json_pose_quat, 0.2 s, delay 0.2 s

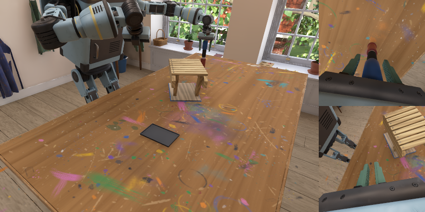R 446 -130 317, -31 54 -78, 87 50 0, 15. L 455 611 166, 2 -2 -100, -97 -26 -1, 62. Base. Camera 1076 -859 563, -50 71 -50, 81 58 2
{"right": {"position": [0.446, -0.130, 0.317], "rotation": [0.284, -0.472, -0.818, -0.166], "gripper": 0.015}, "left": {"position": [0.455, 0.611, 0.166], "rotation": [0.002, 0.794, -0.608, 0.013], "gripper": 0.062}, "base": [0.000, 0.000, 0.000]}

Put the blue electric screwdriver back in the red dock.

{"left": {"position": [0.453, 0.611, 0.168], "rotation": [0.003, 0.794, -0.608, 0.013], "gripper": 0.064}}
